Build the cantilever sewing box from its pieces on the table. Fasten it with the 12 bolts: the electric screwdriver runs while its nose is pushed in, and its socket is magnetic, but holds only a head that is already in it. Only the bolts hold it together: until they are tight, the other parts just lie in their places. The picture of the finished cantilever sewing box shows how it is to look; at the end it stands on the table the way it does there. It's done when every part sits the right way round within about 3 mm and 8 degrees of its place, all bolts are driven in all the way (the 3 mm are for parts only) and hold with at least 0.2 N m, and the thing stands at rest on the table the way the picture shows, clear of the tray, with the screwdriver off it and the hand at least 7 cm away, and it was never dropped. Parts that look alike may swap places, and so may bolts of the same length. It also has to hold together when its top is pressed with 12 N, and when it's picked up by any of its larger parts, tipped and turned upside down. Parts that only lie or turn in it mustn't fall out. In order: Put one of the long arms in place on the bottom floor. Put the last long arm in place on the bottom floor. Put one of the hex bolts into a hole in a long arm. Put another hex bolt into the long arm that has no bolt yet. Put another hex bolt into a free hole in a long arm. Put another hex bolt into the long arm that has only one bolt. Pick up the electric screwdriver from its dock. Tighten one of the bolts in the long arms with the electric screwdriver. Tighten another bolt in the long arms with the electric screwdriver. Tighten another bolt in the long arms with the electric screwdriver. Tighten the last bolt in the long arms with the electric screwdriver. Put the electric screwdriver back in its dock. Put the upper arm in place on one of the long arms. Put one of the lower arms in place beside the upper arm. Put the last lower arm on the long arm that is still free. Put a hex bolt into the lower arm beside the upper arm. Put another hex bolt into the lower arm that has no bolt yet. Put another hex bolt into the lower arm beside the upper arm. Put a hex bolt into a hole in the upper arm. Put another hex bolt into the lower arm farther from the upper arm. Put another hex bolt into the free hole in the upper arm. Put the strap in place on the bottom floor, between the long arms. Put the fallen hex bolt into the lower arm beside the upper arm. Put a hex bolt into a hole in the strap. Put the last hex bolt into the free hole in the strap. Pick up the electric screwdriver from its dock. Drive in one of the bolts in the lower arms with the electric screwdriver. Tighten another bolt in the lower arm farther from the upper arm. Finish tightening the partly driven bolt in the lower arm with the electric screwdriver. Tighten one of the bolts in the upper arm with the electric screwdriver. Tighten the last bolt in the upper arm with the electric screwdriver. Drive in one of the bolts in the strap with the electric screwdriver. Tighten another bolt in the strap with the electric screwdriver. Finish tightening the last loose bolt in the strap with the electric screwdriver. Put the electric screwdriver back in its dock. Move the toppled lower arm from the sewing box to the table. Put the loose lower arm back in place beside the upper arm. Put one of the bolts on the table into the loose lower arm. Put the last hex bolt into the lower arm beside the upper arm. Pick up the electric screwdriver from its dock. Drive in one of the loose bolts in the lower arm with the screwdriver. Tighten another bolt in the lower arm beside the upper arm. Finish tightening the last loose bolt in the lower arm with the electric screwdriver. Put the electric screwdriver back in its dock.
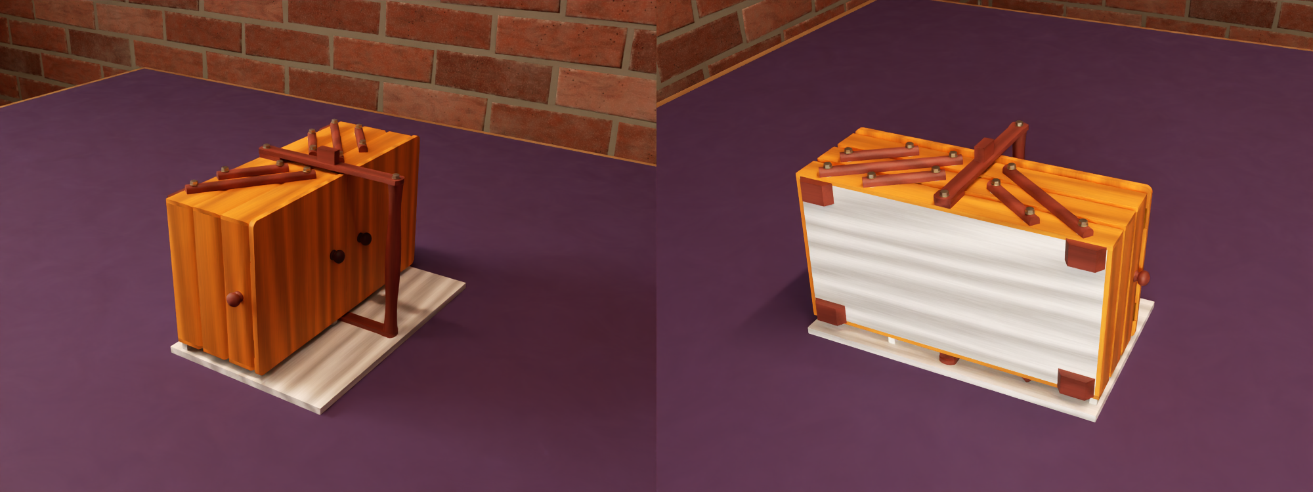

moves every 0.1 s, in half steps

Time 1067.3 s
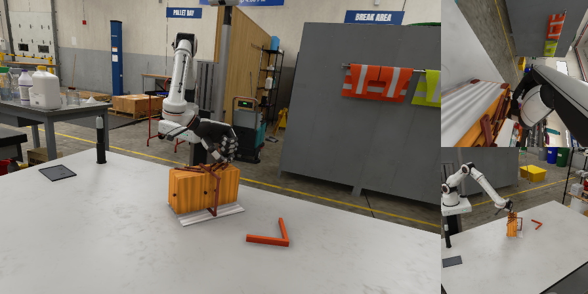C517 R517582480560566455560501580000t524555654i526576656m509562601r486557589l470556581e456474562

R495500505488500482500
R495502505488500482500
R497502505488500484500
hold
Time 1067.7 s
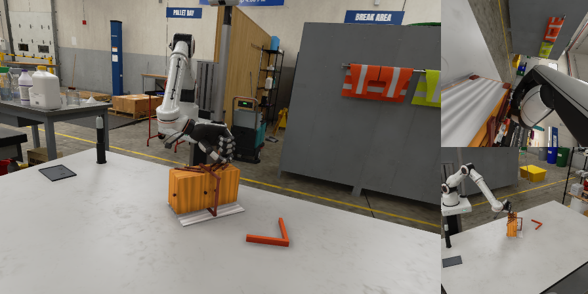C517 R516582480568552449560501580000t524555654i527576656m510562601r486557589l469557581e454475561

R499498502499500498500
hold
hold
hold
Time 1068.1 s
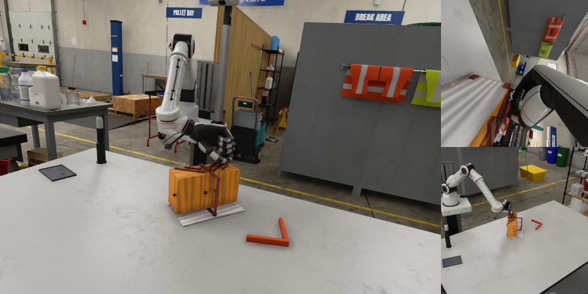C517 R516582480568552449560500580000t524555654i526576656m509562601r486557589l470557581e454475561

R497498503499500498500
R497500505494500492500
R496502507489500487500
R497502503491500487500
